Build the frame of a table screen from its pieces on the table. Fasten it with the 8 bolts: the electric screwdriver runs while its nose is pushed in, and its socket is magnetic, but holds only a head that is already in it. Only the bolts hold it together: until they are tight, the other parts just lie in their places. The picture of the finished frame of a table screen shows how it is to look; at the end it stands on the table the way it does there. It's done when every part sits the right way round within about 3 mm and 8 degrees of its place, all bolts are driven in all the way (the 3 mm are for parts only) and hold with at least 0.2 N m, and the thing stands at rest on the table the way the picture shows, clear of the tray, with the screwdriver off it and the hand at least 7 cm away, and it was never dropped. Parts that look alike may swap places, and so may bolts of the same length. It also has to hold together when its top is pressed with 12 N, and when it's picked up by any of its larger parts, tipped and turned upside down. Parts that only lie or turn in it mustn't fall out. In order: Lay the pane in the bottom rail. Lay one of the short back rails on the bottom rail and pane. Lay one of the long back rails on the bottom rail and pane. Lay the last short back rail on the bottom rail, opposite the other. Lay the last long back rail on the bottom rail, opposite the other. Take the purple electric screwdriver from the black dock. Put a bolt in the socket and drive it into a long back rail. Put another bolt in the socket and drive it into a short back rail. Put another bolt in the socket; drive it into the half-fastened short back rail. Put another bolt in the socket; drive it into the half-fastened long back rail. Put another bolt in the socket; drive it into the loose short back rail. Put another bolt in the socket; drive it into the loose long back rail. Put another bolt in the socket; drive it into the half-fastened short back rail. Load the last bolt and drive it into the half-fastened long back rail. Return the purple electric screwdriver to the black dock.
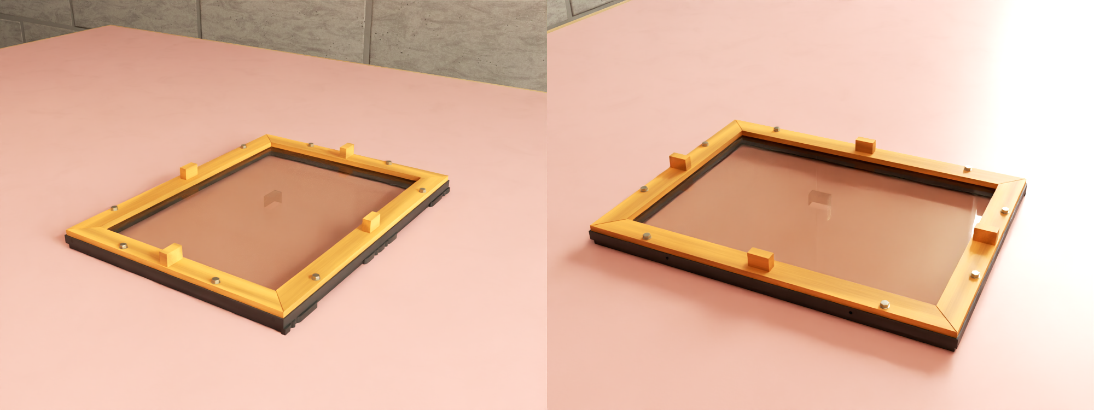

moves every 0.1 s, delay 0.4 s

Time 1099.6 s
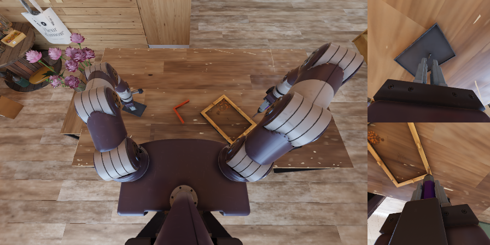C568 R614678348499600500586500551031e587566314 L414721368494600499533501406014e429603336 E500568

L499499499499502499500
L499499499500502500500
L499500499500502500500
hold
L500499499500501500500
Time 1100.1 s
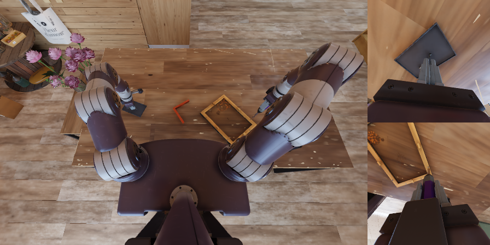C568 R614678348499600500586500551031e587566314 L414720368495600498532500405005e429603336 E500568

hold
hold
hold
hold
hold
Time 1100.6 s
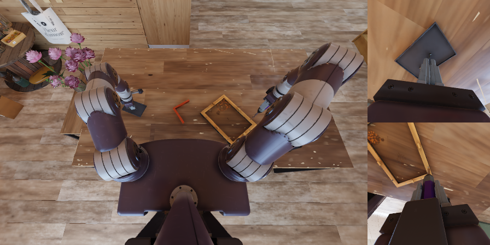C568 R614678348499600500586500551031e587566314 L414721368495600498529500404005e429603336 E500568

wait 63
L499501499
L499503499
L499507499
L500510498
L500510499501499499500
L500508500
L499505499
L499503499
